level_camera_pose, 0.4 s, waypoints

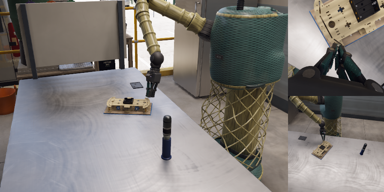R 35 683 1624, -18 97 -15, -65 0 76, 6. Base. Camera 750, 0 39 92, 100 1 0
R509671656482597485435500576006 B500500500

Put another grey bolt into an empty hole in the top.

R509672656482597485435500576000
